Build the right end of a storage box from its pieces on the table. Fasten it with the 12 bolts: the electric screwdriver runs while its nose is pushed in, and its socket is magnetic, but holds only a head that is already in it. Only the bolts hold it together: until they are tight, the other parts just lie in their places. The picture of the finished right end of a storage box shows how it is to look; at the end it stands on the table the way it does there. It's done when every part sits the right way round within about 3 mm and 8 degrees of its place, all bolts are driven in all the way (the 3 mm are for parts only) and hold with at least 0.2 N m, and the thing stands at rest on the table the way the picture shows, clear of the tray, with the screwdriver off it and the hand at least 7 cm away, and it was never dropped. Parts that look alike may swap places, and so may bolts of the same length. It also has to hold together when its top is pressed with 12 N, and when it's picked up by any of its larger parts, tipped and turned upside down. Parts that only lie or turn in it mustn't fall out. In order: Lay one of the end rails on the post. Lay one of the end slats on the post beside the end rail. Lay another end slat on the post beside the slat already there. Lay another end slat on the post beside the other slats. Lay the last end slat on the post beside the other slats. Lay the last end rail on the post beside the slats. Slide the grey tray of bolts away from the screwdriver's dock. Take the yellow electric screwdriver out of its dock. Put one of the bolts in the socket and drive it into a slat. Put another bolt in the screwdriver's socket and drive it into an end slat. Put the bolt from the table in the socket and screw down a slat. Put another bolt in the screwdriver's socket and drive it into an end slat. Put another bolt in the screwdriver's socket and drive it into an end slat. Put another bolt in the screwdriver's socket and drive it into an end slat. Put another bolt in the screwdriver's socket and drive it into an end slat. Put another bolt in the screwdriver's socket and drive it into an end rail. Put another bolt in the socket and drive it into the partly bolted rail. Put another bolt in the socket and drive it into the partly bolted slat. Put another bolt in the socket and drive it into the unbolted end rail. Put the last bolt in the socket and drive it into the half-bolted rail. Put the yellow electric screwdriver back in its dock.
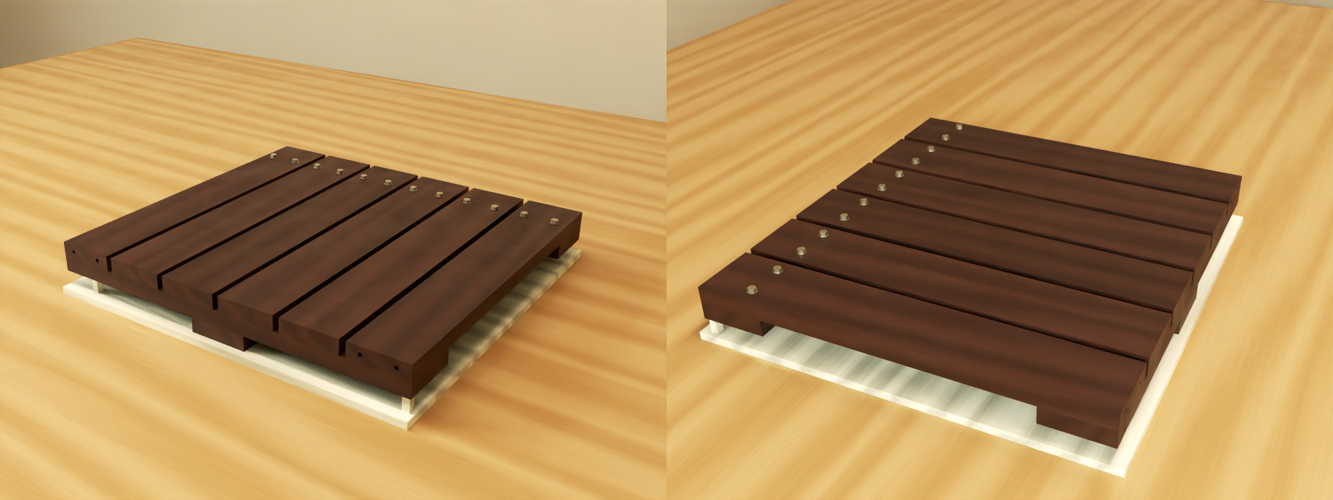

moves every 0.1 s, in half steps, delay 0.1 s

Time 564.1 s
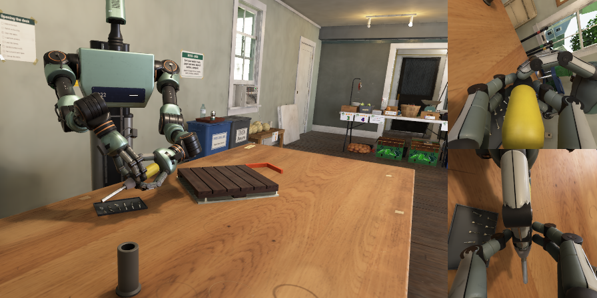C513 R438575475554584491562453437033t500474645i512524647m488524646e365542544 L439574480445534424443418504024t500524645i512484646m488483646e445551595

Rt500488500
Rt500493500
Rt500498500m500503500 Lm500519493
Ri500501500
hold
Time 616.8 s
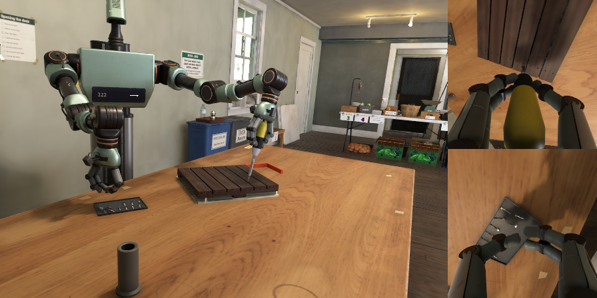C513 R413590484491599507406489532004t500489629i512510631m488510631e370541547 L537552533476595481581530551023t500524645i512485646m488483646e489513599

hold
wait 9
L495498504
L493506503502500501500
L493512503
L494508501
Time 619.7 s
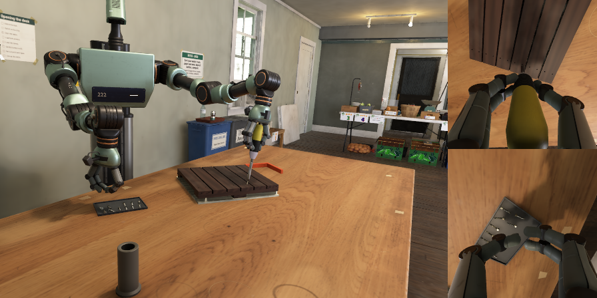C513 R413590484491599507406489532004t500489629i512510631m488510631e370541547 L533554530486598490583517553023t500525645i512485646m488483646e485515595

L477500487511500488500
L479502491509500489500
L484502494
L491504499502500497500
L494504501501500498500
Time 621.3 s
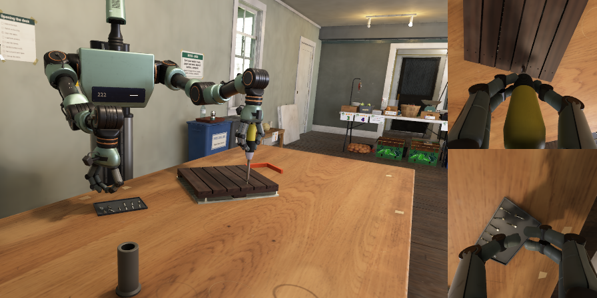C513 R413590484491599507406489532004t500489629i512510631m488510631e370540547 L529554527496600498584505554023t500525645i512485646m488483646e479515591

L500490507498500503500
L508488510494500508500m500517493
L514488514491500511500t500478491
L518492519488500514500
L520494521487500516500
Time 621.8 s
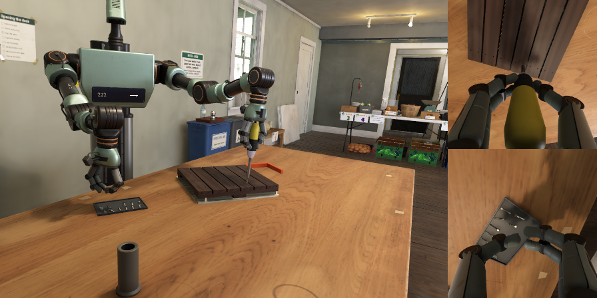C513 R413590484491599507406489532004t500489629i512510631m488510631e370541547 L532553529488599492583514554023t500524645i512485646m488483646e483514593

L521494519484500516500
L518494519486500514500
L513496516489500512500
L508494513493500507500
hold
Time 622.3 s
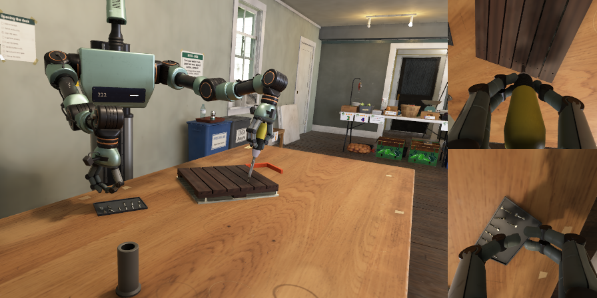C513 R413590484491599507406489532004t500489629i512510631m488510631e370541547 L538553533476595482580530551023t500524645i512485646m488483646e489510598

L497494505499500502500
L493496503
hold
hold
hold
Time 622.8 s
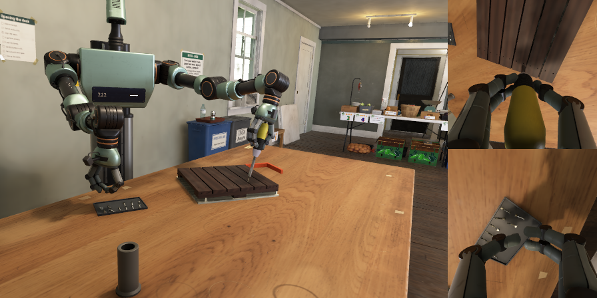C513 R413590484491599507406489532004t500489629i512510631m488510631e370541547 L538553533475595482580531551023t500524645i512485646m488483646e489509598

hold
hold
hold
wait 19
Li500515494
hold
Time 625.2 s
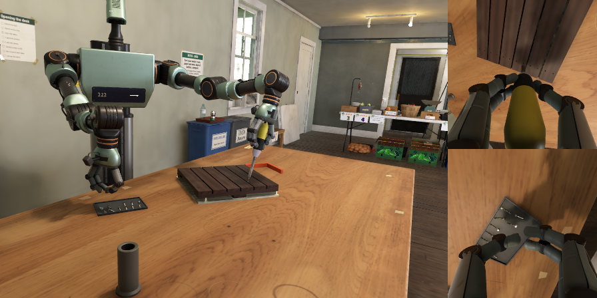C513 R413590484491599507406489532004t500489629i512510631m488510631e370541547 L538553533475595482580531551023t500524645i512485646m488483646e489509598

hold
hold
hold
hold
hold
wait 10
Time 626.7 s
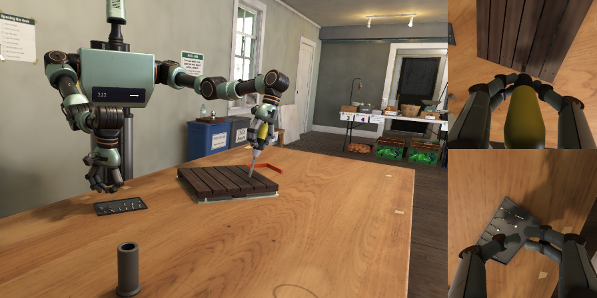C513 R413590484491599507406489532004t500489629i512510631m488510631e370541547 L538553533475595482580531551023t500524645i512485646m488483646e489509598

hold
hold
L492496504
L490500508499500497500
L487504508498500496500
L489504505
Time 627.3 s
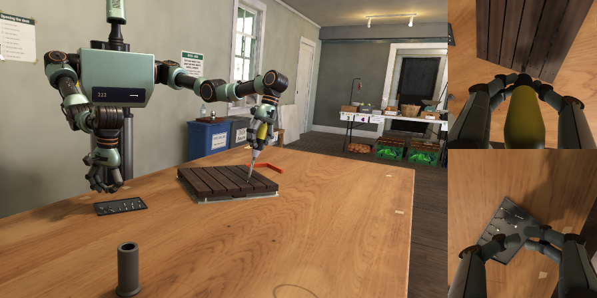C513 R413590484491599507406489532004t500489629i512510631m488510631e370541547 L537554534476595481581530551023t500524645i512485646m488483646e489515600

L493502503
L494500501
L496500502
L497498505
L498498506
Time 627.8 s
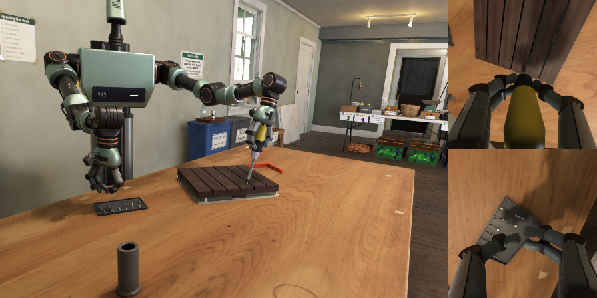C513 R413590484491599507406489532004t500489629i512510631m488510631e370541547 L537555534477595481581530551023t500524645i512485646m488483646e489516600

L498498506
L499496504501500498500
L499496504
L494496501503500495500
L488494497506500492500
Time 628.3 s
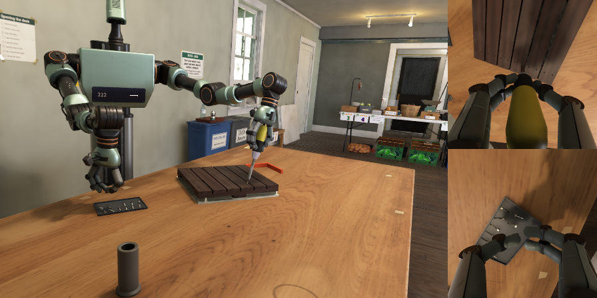C513 R413590484491599507406489532004t500489629i512510631m488510631e370541547 L537556534478596482581529551023t500524645i512485646m488483646e489516600

L479494491511500488500m500517494
L476494486512500486500
L472496484512500486500
L472498484512500486500
L476500486512500486500
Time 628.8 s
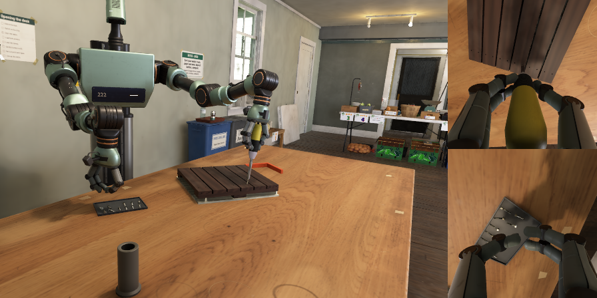C513 R413590484491599507406489532004t500489629i512510631m488510631e370540547 L532554530489599491584514553023t500524645i512485646m488483646e483517595

L479500488509500487500
L484500492507500490500
L488502497506500494500m500518493
L493502500505500496500
hold
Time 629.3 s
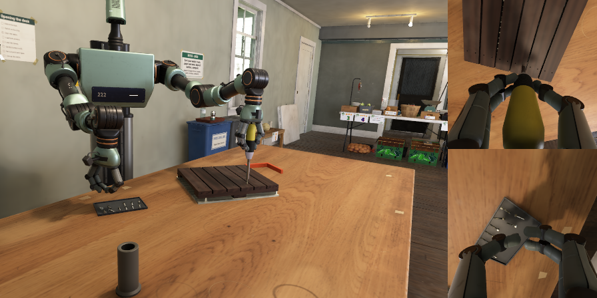C513 R413590484491599507406489532004t500489629i512510631m488510631e370540547 L529554528497600497584504554023t500524645i512485646m488483647e479518591

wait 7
L498500503
L498498503
L498494503
L499490504499500502500
L504488508495500504500
L512490515492500509500
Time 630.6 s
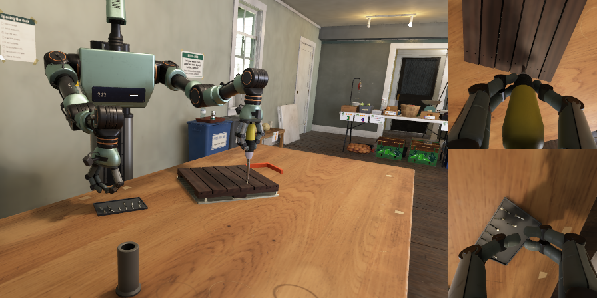C513 R413590484491599507406489532004t500489629i512510631m488510631e370541547 L529553528496600497584505554023t500524645i512485646m488483647e480518592

L517492518488500514500
L520492521487500516500t500479492
L520492521486500517500
L521496519486500517500
L518494517488500514500
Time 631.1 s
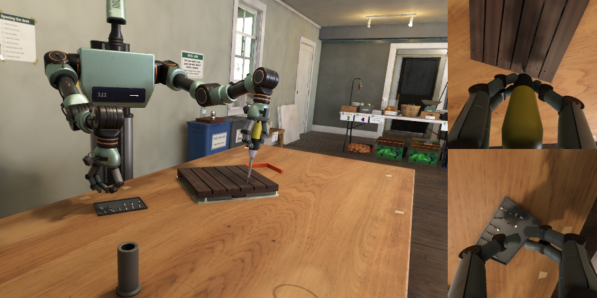C513 R413590484491599507406489532004t500489629i512510631m488510631e370541547 L534553531484598488583520552023t500524645i512485646m488483647e485516596

L511494512492500509500
L503494507495500504500
L497494505
hold
hold
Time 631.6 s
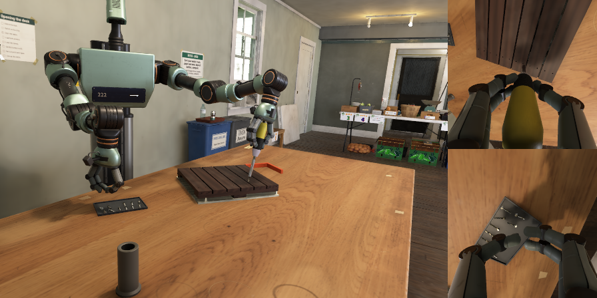C513 R413590484491599507406489532004t500489629i512510631m488510631e370541547 L537553533477595481581530551023t500524645i512485646m488483647e489513599

hold
hold
hold
hold
hold
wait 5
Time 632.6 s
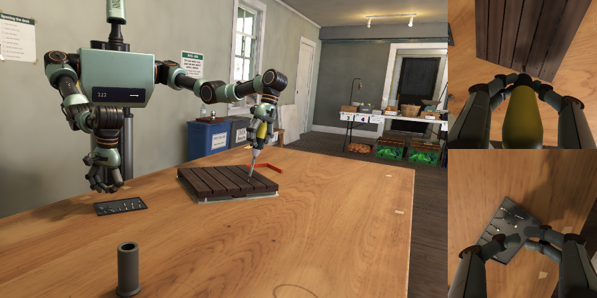C513 R413590484491599507406489532004t500489629i512510631m488510631e370541547 L537553534477596482581529551023t500524645i512485646m488483647e489514599

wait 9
Li500516493
hold
hold
hold
hold
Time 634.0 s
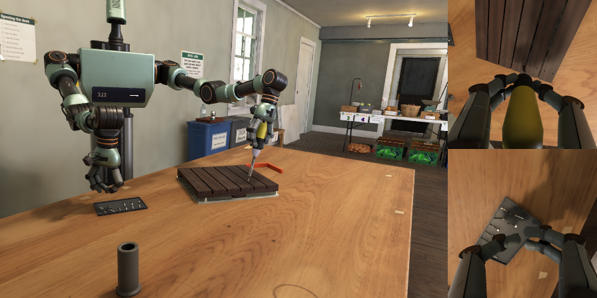C513 R413590484491599507406489532004t500489629i512510631m488510631e370541547 L537553534477596482581529551023t500524645i512485646m488483647e489514599

hold
hold
hold
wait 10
L495498504499498502500
L492502504498494503500
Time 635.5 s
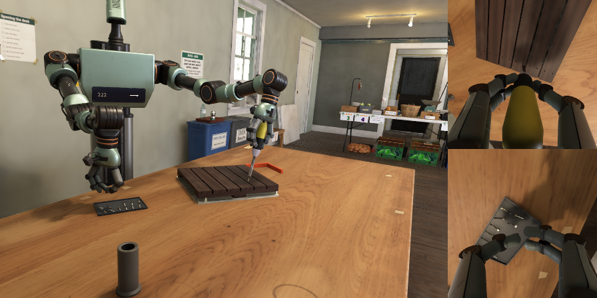C513 R413590484491599507406489532004t500489629i512510631m488510631e370541547 L537553534477595481581530551023t500524645i512485646m488483647e489514599

L491506506498492503500
L492506504m500519492
L494502501
L494500501
hold
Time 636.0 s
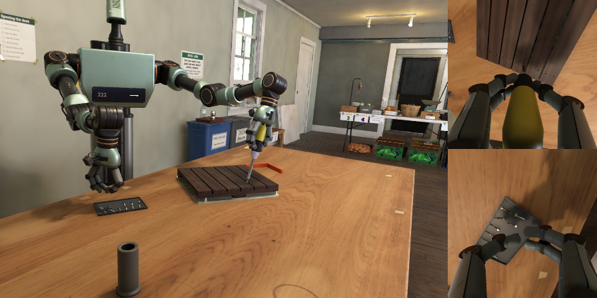C513 R413590484491599507406489532004t500489629i512510631m488510631e370541547 L537555534476595479578532553023t500524645i512485646m488483647e489517600

L497498505
hold
L499496504
L499496504
L499496504501500498500
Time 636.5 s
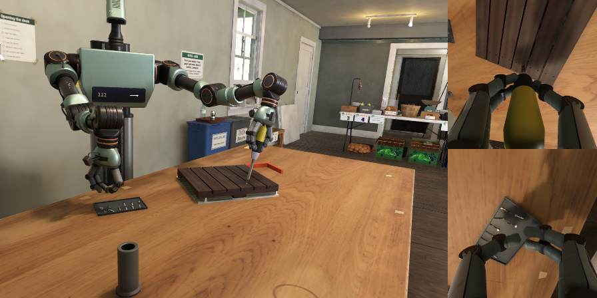C513 R413590484491599507406489532004t500489629i512510631m488510631e370541547 L537556534475595479578532553023t500524645i512485646m488483647e489516601

L496494502502500497500
L488492497506500492500i500515494
L481492492508500488500m500518493
L476492489511500488500
L476492486512500486500
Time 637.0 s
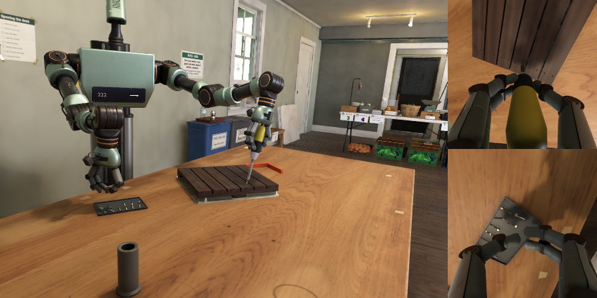C513 R413590484491599507406489532004t500489629i512510631m488510631e370541547 L535555533481597484580525555023t500524645i512485646m488483646e488518599

L472494484513500484500
L474494485512500486500
L477494487509500487500
L481494492507500490500
L486496496504500493500
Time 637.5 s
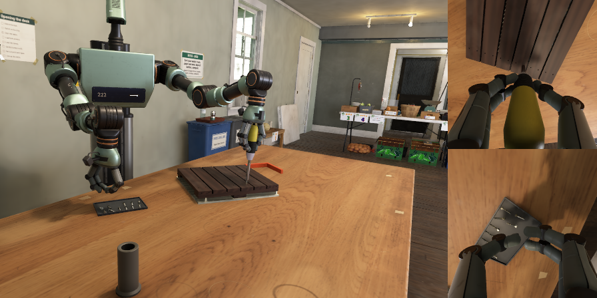C513 R413590484491599507406489532004t500489629i512510631m488510631e370541547 L530555528493600494582509556023t500524645i512485646m488483647e481519593

L491496499503500495500
hold
hold
hold
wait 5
L496496502502500501500t500483494i500512495m500515494
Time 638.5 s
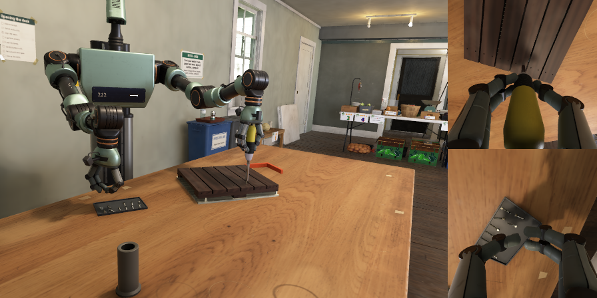C513 R413590484491599507406489532004t500489629i512510631m488510631e370541547 L529555528496600496582506557023t500524645i512485646m488483647e479519592

L496496502502500504500t500487496i500508497m500511496
L496496502502500504500t500490497i500506498m500509497
L496498502t500492498i500505498m500508497
Lt500493498i500505498m500507497
L496498502t500494499i500504499m500507498
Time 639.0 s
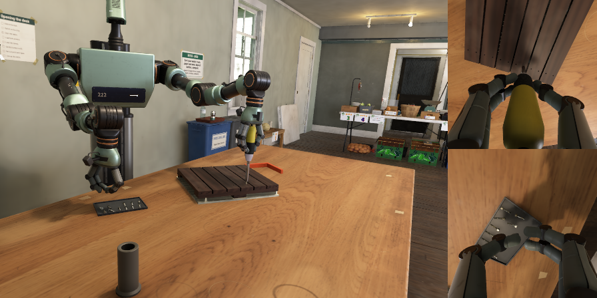C513 R413590484491599507406489532004t500489629i512510631m488510631e370541547 L529556528493600497582507557024t500525645i512484646m488482647e480516591

Lt500495499i500503499m500506498
L495500504
hold
L495500504t500495499m500505499
L496500502t500497499i500501499m500503499
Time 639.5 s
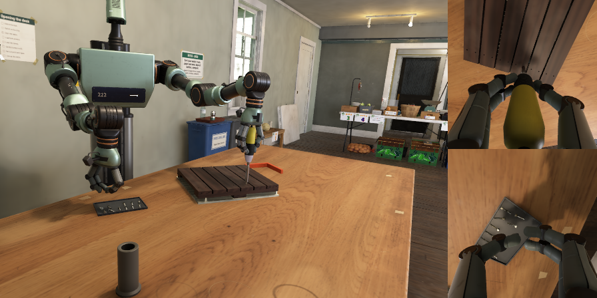C513 R413590484491599507406489532004t500489629i512510631m488510631e370541547 L529556528493600497582507557025t500526646i512484647m488482647e480517591

Lt500499500i500501500m500501500
Lt500501500i500499500m500499500
Lt500501500
hold
hold
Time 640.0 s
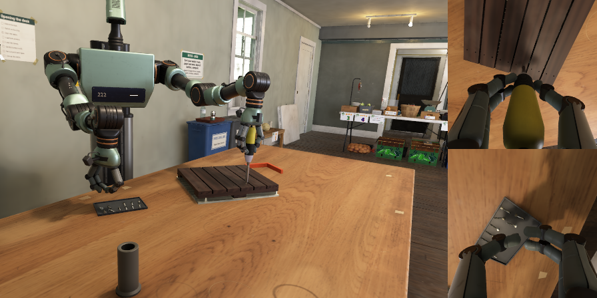C513 R413590484491599507406489532004t500489629i512510631m488510631e370541547 L529557527493600497582507557028t500527646i512483647m488481647e480516591

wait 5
Li500499500
hold
hold
L498500503i500505500m500501500
L498506503
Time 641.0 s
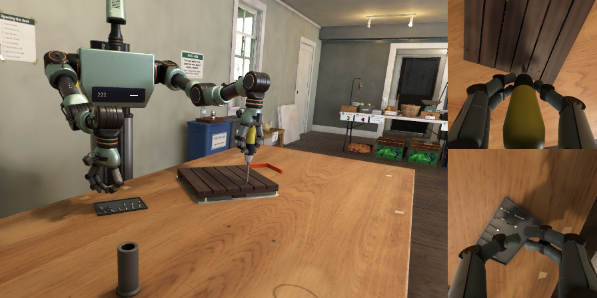C513 R413590484491599507406489532004t500489629i512510631m488510631e370541547 L529557527493600497582507557029t500527646i512482647m488481647e480516591

L498510503
L495512504t500494499i500502499m500504499
L495512504t500485495i500508496m500511496
L498512503t500477492i500513494m500516494
L498510503t500476491i500515494m500517494
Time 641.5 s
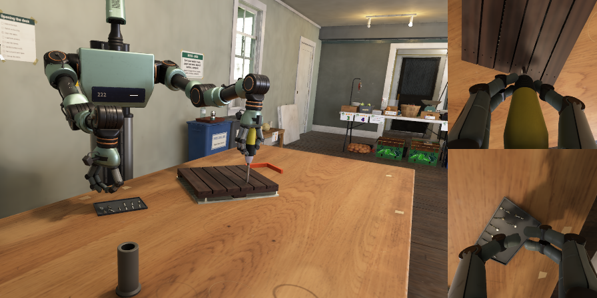C513 R413590484491599507406489532004t500489629i512510631m488510631e370540547 L529559528494600497582507557024t500525645i512486646m488483646e480517592

L496512502i500515494
L496514502m500517493
L496514502
L496516502
hold
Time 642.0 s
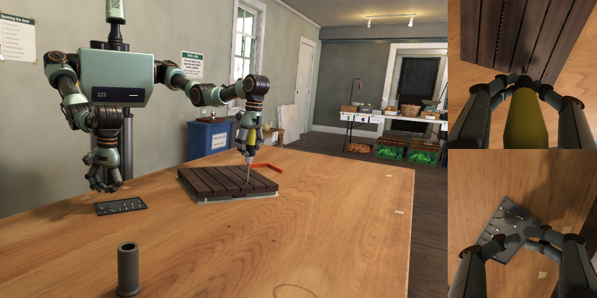C513 R413590484491599507406489532004t500489629i512510631m488510631e370540547 L529559528494600497582507557023t500525645i512486646m488483646e480517592

L496518502m500516494
hold
L496518502
hold
hold
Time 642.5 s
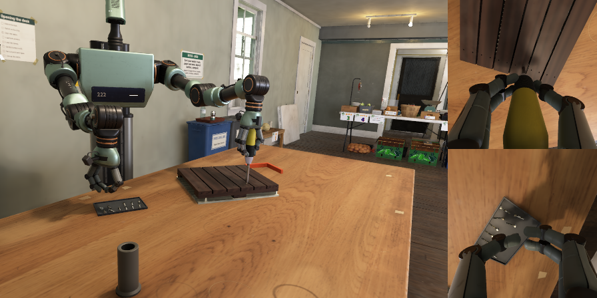C513 R413590484491599507406489532004t500489629i512510631m488510631e370540547 L529559528494600497582506557023t500525645i512486646m488483646e480517591

L496520502
hold
L498518503
hold
L498518503
